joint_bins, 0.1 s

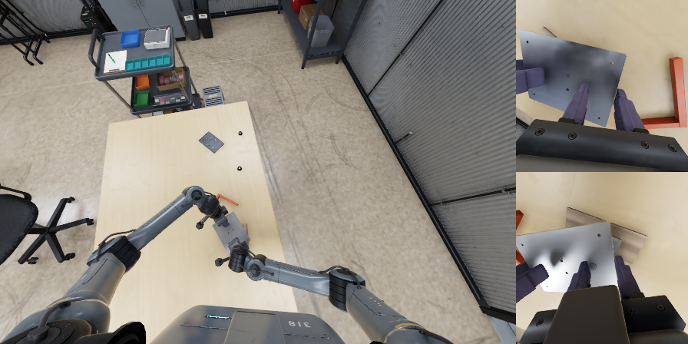R joints 9 9 -88 83 7 -65 134, 183 102 69, 22 15 -96, -76 -59 -26, 42. L joints 16 32 -49 81 -70 -39 56, 291 184 75, -20 -16 -97, 77 59 -25, 41. Torso joints 647. Base. Camera 216 4 994, 36 2 -93, 7 -100 0

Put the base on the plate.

128 128 128 128 128 128 128 97 128 128 128 128 128 128 128 98 128 128 129 128
